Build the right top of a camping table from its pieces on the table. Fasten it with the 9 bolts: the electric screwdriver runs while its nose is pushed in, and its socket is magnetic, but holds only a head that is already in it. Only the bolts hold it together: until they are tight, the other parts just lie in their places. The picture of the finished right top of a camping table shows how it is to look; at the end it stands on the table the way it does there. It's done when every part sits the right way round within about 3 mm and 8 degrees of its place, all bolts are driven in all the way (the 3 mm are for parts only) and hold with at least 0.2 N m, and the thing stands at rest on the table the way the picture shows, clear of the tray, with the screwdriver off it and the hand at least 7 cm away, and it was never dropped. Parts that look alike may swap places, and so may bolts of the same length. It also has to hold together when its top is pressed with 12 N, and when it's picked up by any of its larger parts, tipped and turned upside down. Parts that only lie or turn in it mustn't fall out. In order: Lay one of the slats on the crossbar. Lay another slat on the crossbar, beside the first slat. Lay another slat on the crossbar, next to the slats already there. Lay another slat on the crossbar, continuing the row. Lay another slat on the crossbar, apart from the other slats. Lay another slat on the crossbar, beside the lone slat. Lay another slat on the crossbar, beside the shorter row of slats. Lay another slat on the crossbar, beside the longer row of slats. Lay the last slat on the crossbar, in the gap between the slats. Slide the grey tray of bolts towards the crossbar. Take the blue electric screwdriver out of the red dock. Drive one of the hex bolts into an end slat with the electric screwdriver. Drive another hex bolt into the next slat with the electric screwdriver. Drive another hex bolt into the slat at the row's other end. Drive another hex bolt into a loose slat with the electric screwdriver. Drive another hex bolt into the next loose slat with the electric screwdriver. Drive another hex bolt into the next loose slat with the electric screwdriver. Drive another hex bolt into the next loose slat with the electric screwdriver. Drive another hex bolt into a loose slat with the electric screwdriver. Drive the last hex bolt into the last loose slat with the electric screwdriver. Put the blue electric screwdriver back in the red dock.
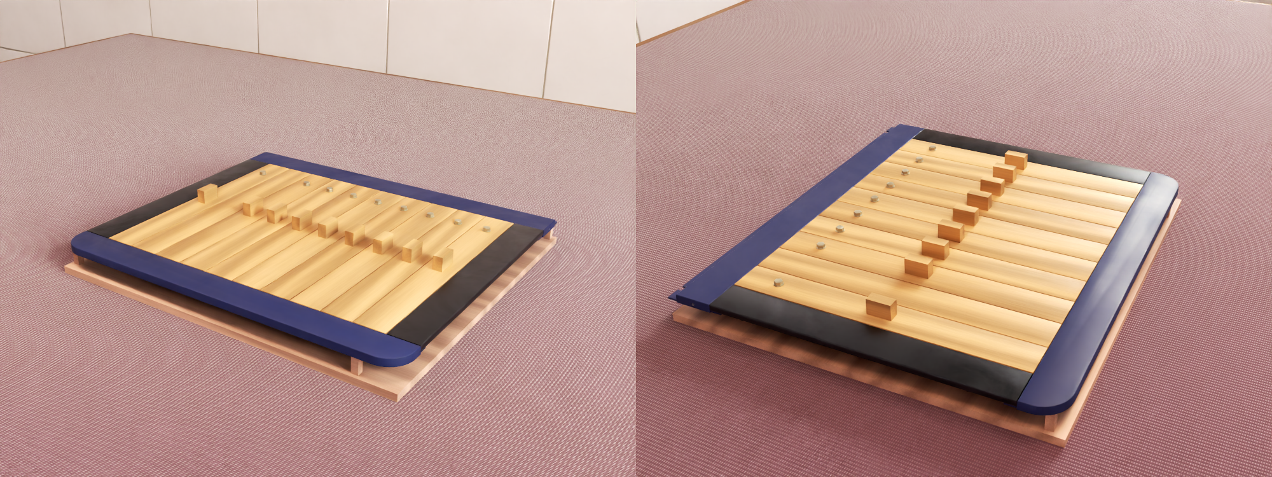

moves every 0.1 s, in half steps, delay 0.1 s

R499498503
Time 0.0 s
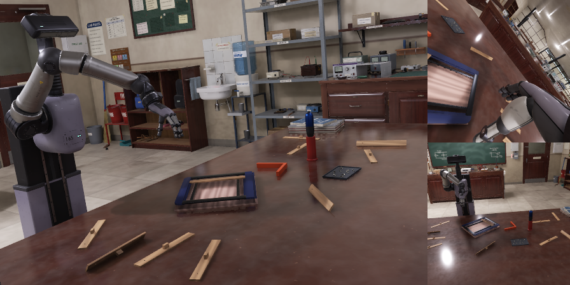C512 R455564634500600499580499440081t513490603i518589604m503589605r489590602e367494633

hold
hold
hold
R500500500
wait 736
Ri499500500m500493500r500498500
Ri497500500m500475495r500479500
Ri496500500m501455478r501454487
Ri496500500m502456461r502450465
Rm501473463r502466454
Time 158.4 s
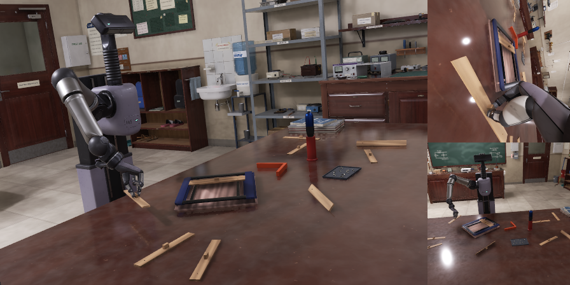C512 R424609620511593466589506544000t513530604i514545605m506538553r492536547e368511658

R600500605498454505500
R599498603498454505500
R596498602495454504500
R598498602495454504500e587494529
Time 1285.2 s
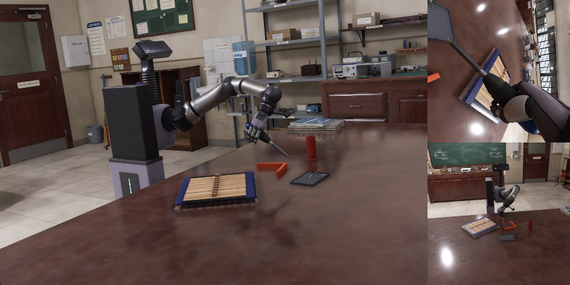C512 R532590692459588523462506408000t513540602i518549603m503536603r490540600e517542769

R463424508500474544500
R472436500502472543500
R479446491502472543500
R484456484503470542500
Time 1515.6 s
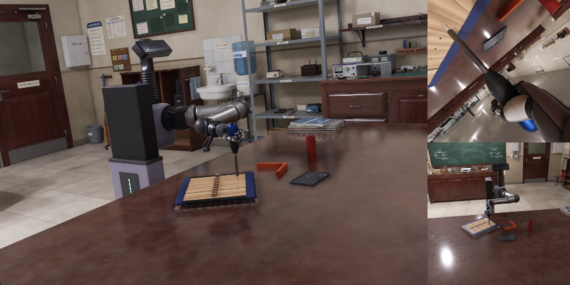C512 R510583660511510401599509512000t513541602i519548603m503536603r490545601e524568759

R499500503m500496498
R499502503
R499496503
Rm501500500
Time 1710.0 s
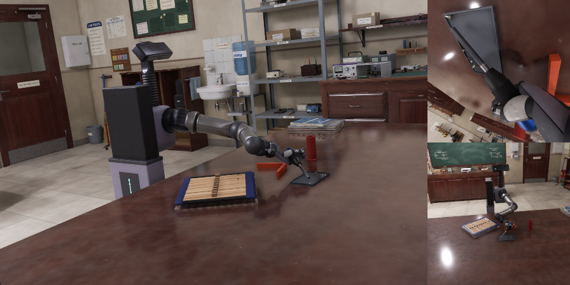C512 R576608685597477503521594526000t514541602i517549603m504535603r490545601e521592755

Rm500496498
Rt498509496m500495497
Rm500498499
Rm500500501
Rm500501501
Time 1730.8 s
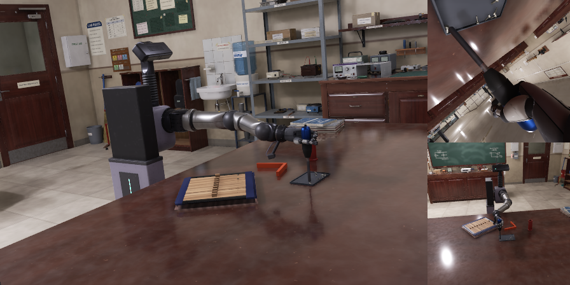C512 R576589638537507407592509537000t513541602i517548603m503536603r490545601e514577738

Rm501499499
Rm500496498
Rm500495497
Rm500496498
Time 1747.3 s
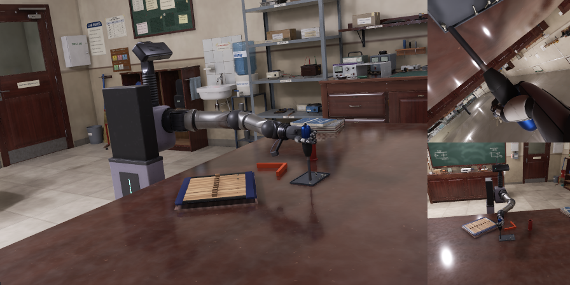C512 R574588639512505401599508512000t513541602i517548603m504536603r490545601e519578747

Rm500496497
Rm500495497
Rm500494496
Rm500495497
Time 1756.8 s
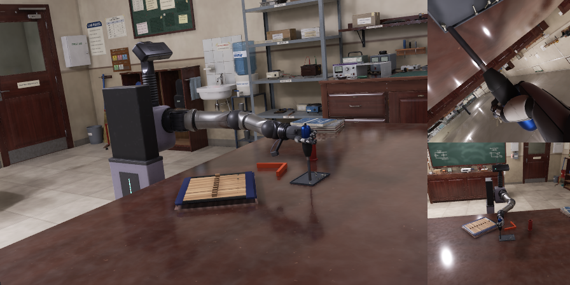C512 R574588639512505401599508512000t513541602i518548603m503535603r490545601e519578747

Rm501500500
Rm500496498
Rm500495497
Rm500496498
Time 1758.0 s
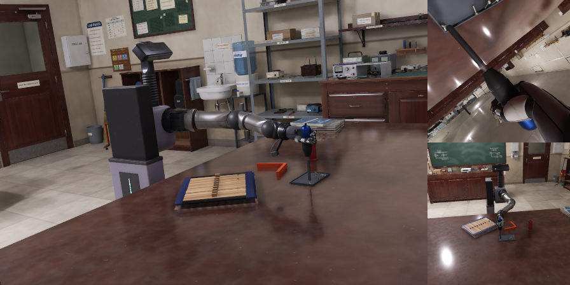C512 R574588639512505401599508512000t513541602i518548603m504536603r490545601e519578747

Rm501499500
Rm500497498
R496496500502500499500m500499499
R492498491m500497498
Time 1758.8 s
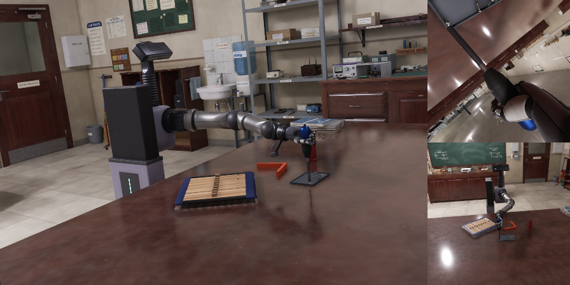C512 R573588636512506401599507512000t513541602i518548603m503536603r490545601e518578744

R499510503m500496498
R502506511m500495497r500499500
R505500516m500497498
R507498517m500499500
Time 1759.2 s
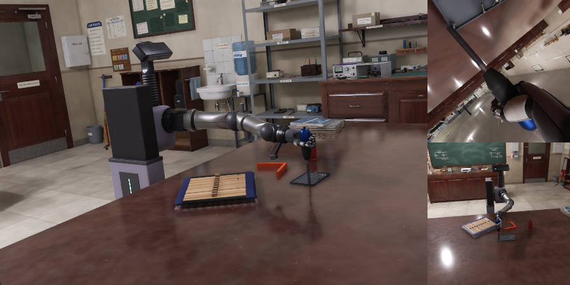C512 R573590635512506401599506512000t513541602i518548603m503536603r490545601e517578743

R507496517m500497498
R505496513m501500500
R503494510r500499500
R501490509
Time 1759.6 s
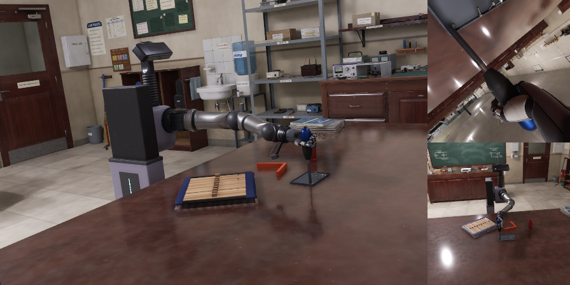C512 R574590637512506401599506512000t513541602i518548603m503536603r490544601e518578745

R500486507m500496498
R503482510
R506482510r500499499
R511486515t499509496m500501501
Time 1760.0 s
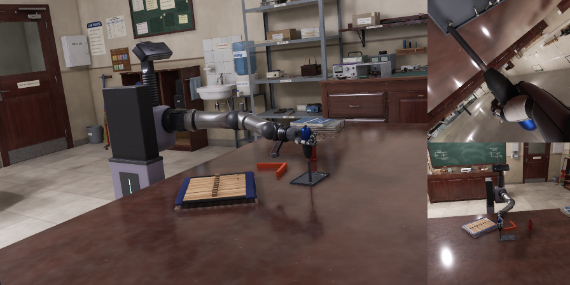C512 R575589638512506401599506512000t513541602i518548603m503535603r490544601e519578746

R511488515
R507492512
Rm501499500
Rm501498499
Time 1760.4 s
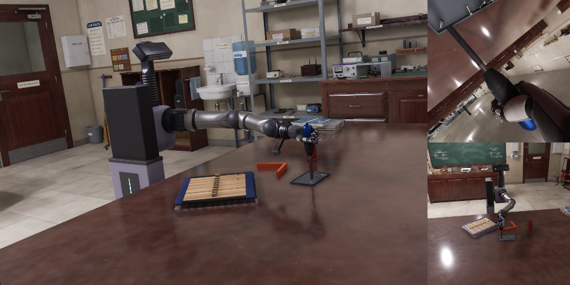C512 R576587640512506401599507512000t513541602i518548603m503537604r490543600e519578747

hold
Rt499508497m500496498
hold
Rm500497499
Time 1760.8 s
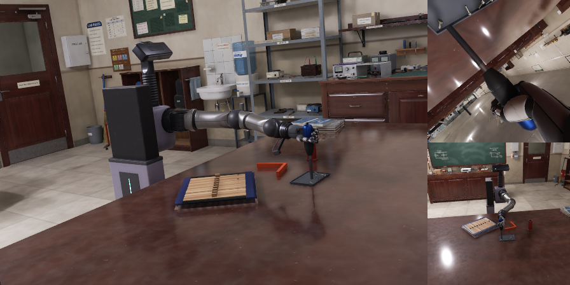C512 R576587640512506401599506512000t513541602i518548603m504536603r490543600e519578747

Rm501501501
hold
Rm501500500
Rm501496497
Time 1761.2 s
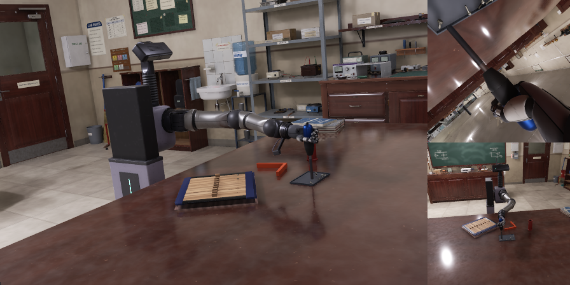C512 R577587640512506401599506512000t513541602i518548603m504537604r490543600e519578747

Rm500495497
Rm500494496
Rt498510496m500493496r500499500
Rm500496498
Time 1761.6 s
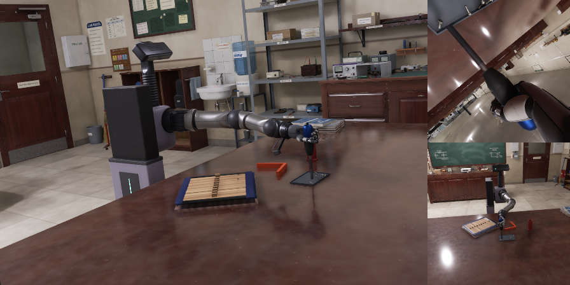C512 R577587640512506401599507512000t514540602i518548603m504536603r490543600e519578747

Rm500499500
Rm500501501r501499499
hold
Rt499509496m500498499
Rr500501500
hold
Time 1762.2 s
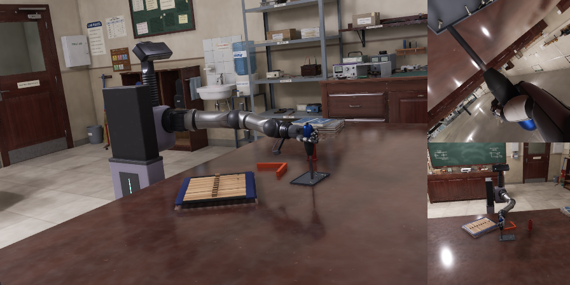C512 R576587640512506401599506512000t513541602i518548603m503536604r491542599e519578747

Rm501499500r499503502
Rt500508497
Rm501499499r500501501
Rm500497498r500498499
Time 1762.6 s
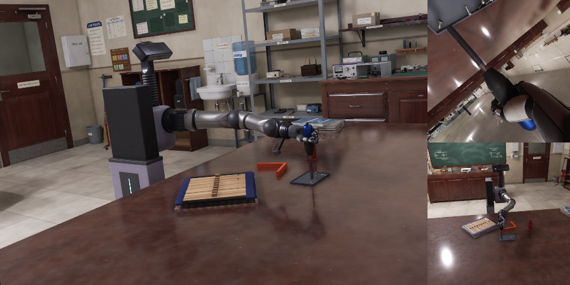C512 R576587640512506401599506512000t513541602i518548603m504537604r490545601e519578747

Rm500496497
Rm500497498
Rm501501501
hold
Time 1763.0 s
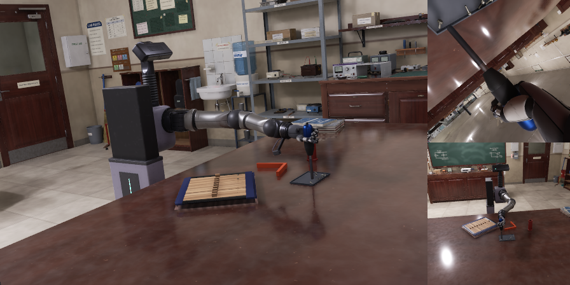C512 R576587640512506401599506512000t513541602i518548603m503536603r490543600e519578747

hold
Rm500497498
Rm500496497
Ri499495498m500496498r501499500
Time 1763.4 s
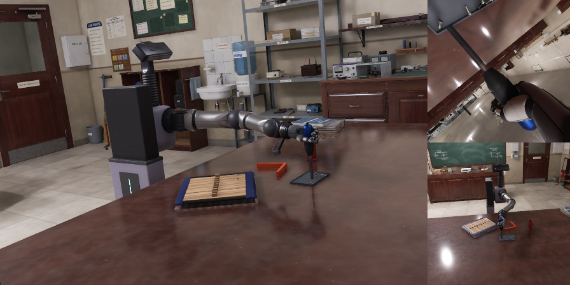C512 R576587640512506401599506512000t513541602i518548603m503536603r490543600e519578747

Rm501500501
Ri500494498m500501501r500498499
Rr500498499
Rm501498498
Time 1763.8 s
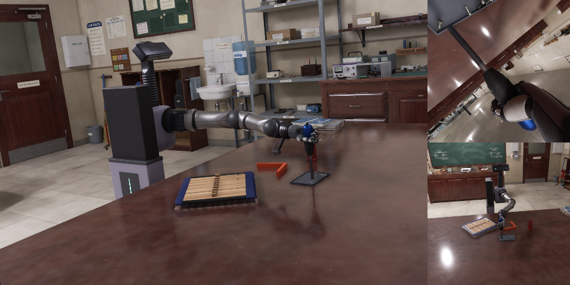C512 R576587640512506401599506512000t513541602i518548603m503537604r490542600e519578747

Rm501498499
Ri499495498
Rm500496498
Rt498509496
hold
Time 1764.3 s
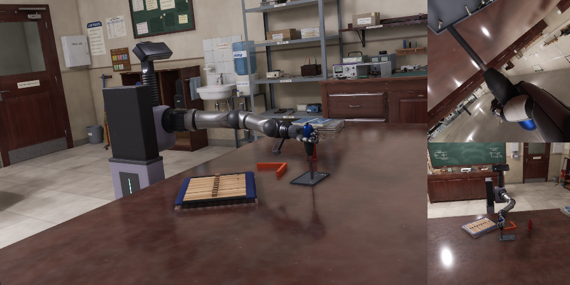C512 R576587640512506401599506512000t514541602i518549603m504536603r490541600e519578747

Rm500498499r500499499
Rm500499500
Rt499508497
Rm501499500
hold
Rm501498499
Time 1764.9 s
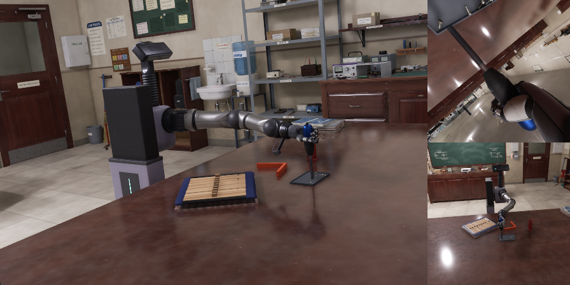C512 R576587640512506401599506512000t513541602i518549603m504537604r490541599e519578747

Rm500496498
Rt499509496m500495497
Rm500496498
Rm501500500
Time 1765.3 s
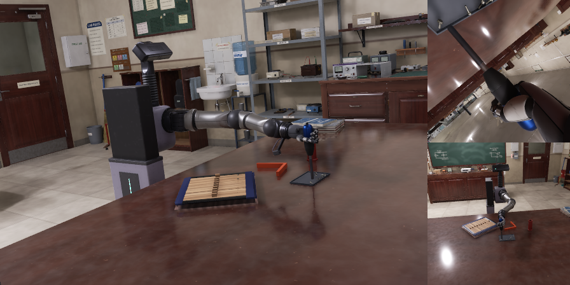C512 R576587640512506401599506512000t513541602i518549603m503536603r490541599e519578747

Rm501501501
Rm501500500
Rt499508497m500496498
Rm500495497r500499499
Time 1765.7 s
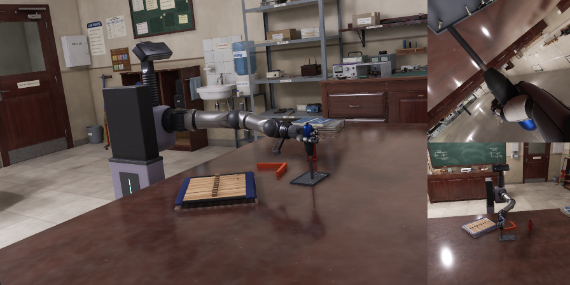C512 R576587640512506401599506512000t513541602i518549603m504537604r490541599e519578747

Rm500496498
Rm501500501
hold
Rm501500500
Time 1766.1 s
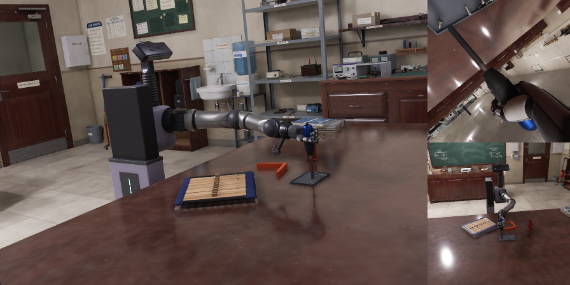C512 R576587640512506401599506512000t513541602i518549603m503537604r490540598e519578747

Rm501496497
Rm500495497
Ri500495499m500495497
hold
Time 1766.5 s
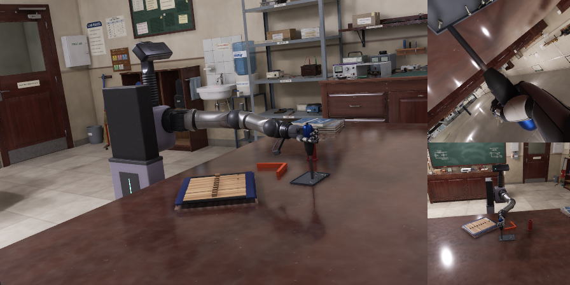C512 R576587640512506401599506512000t513541602i518549603m503536603r490540598e519578747

Rm501500500
hold
hold
Rm501496498
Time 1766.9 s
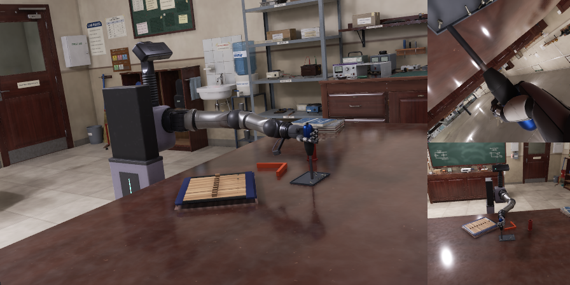C512 R576587640512506401599506512000t513541602i519549603m504537604r490540598e519578747

Rm500495497
Rm500494496
Rt497509496m499492495
hold
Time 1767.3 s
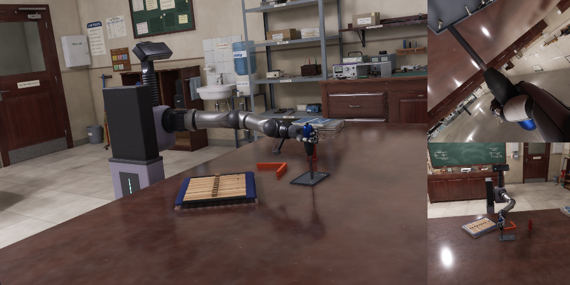C512 R576587640512506401599506512000t514540602i519549603m505536603r490540598e519578747

Rm500496498
Rm500498499
Rm500500501
Ri499494498m500502501
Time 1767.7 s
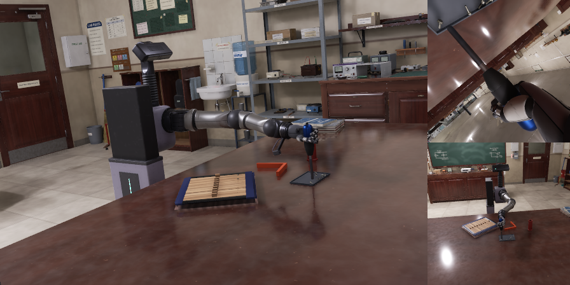C512 R576587640512506401599506512000t513541602i519549603m504534602r490540598e519578747

Rm500499500
Rm500498499
hold
Rm500499500
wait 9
Rt499508497
hold
hold
hold
hold
R498494504498498501500
R496490500496492505500
R494484497490484510500
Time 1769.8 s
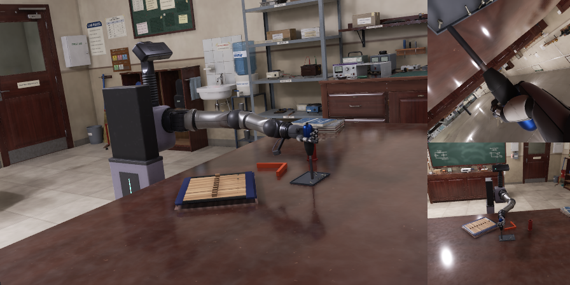C512 R576587640512506401599507512000t513541602i518549603m504536603r490540598e519578747

R488474491485476518500
R484468488481470523500
R480464489478466526500
R479462491478464526500
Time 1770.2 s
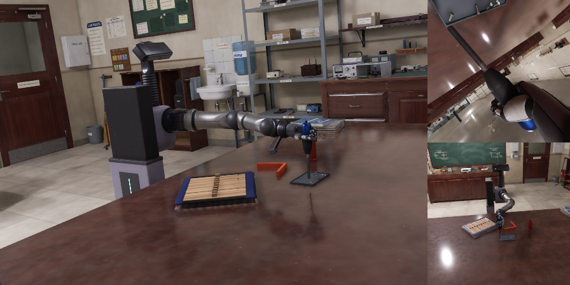C512 R575584638523500403596516522000t513541602i518549603m504536603r490540598e518578744

R478462494477464527500
R477462497477466527500t499509496
R475464501476466530500
R471464503476466530500
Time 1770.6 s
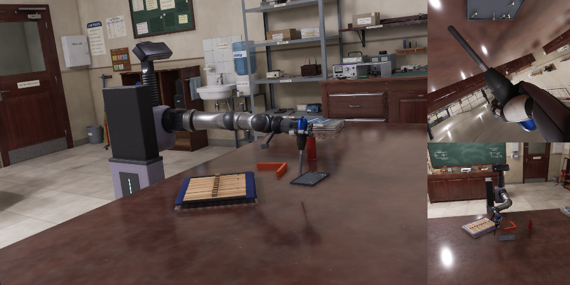C512 R573579637542493409587534537000t513541602i518549603m504536603r490540598e514577738

R467468503475466528500t499508497i499493498
R464470502472466528500
R463474503472468528500
R464476505471468526500
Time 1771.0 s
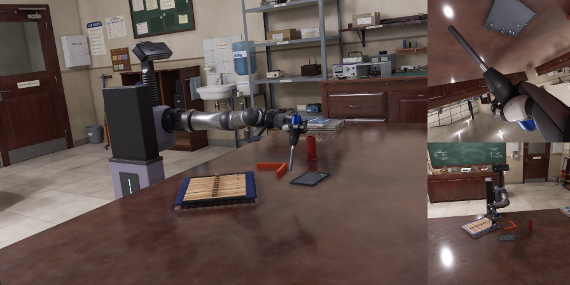C512 R568574637559489420572552546000t513541602i518549604m504536603r490540598e509575732

R464478505468468525500t499509496i500493497
R465480507466468522500
R463486508465468520500
R466494513464468518500i499494498
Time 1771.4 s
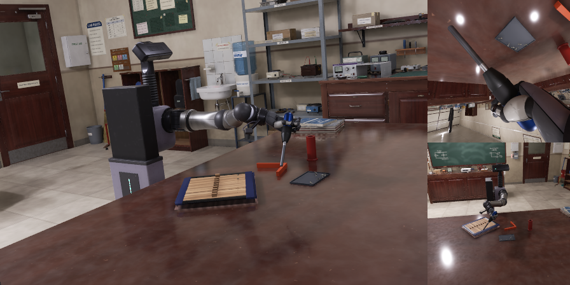C512 R563570637574486434555570546000t513541602i518548603m503536603r490540598e504573727

R470504515464470518500
R477514520464470521500
R488528530466468522500
R498540540470466524500i500493497
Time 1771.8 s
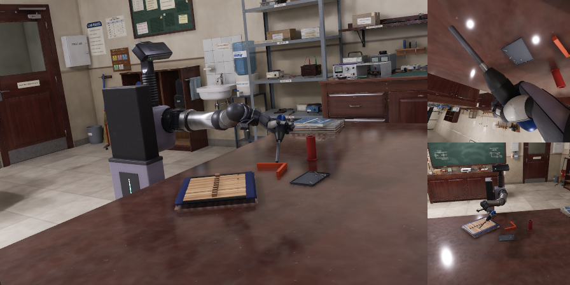C512 R558571639586482451539583539000t513541602i518549603m503536603r490540598e502573724

R509554555474464527500
R519564568478464529500
R524574581483462531500
R530578591486462531500i499494498
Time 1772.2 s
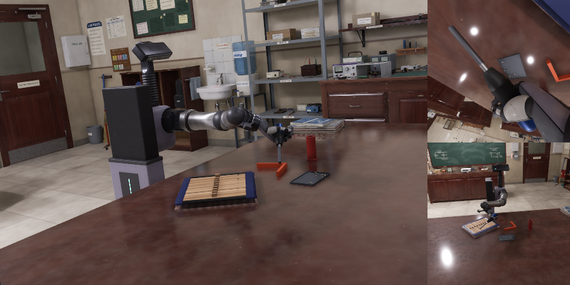C512 R559579646595488471521593531000t513541602i518548603m503536603r490540598e504574726

R529576599488460530500t499508497
R531572605489458529500
R529568610491458528500
R529564615493456527500
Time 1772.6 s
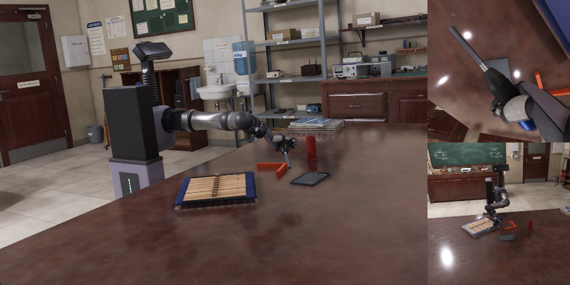C512 R564592661600503493499597526000t513541602i518549603m503536603r490540598e511576734

R528562616493456527500i500493498e538506561
R526560612492456526500
R522560603492460523500
R519558584493466520500
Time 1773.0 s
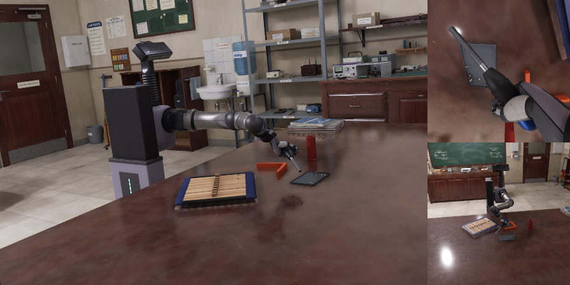C512 R569603679597517517480596519000t513541602i518549603m503536603r490540598e518578744

R511554554496478514500
R504544528
R500528512
hold
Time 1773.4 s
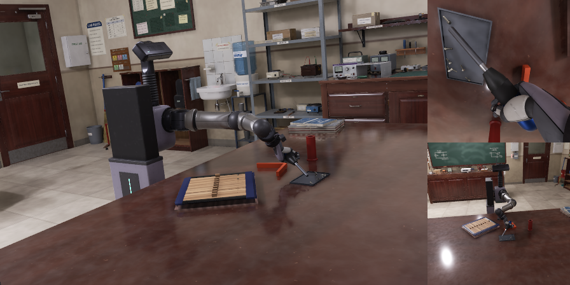C512 R572612690592525530470594513000t513541602i518549603m503536603r490540598e520580749

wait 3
R498496501498500501500
hold
hold
R499496503498500501500
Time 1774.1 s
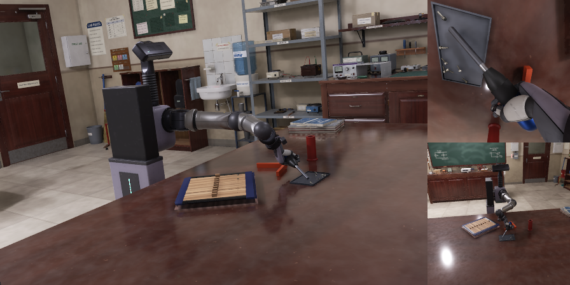C512 R572614690592526531469594513000t513541602i518549603m503536603r490540598e520580750

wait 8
Rm500498499
hold
Rm500499499
Rm501501500
hold
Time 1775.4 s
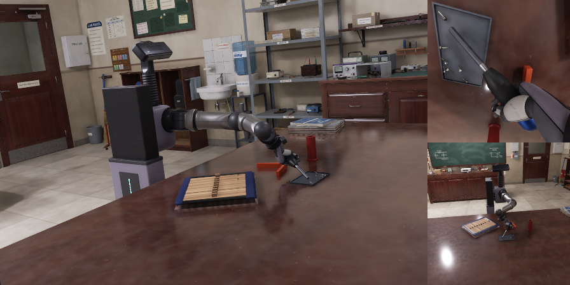C512 R572614690592526531469594513000t513541602i518549603m503535603r490540598e520580750

Rm501499500
Rm500496498
Rm500495497
Rm500497498
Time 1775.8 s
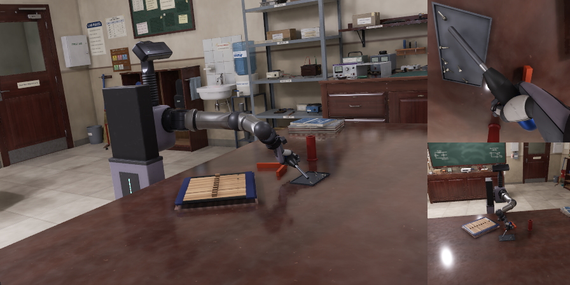C512 R572614690592526531469594513000t513541602i518549603m503536603r490540598e520580750

Rm501500500
Rt498509496m500498499
Rm500499500
Rm500497499
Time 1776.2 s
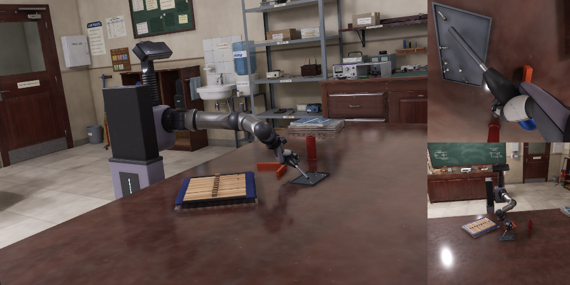C512 R572614690592526531469594513000t513541602i518549603m503536603r490540598e520580750

Ri499492497m500498499
Rt499508497m500499500
Rm500500501
hold
Rm501500500
Rm501499499
Rm501498498
Rm500496498
Rm500496498
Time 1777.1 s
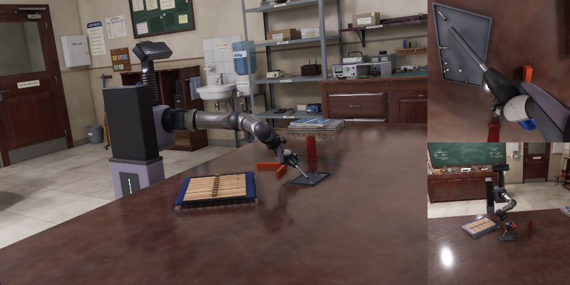C512 R572614690592526531469594513000t513541602i518548603m504536603r490540598e520580750

Rm500497499
Rt499509496m500501501
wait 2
Rm501498499
Rt499508497
Rm501497498
Rm500496498
hold
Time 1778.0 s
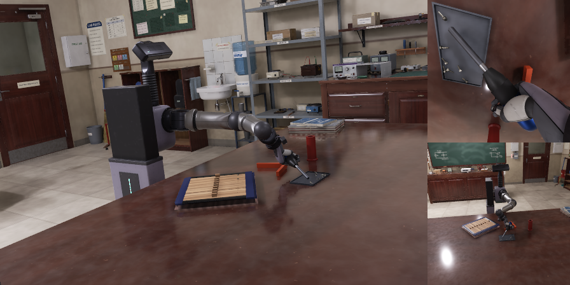C512 R572614690592526531469594513000t513541602i518548603m504536603r490540598e520580750

Rt499509496m500497498
Rm501500500
hold
hold
Rt499508497m501496498
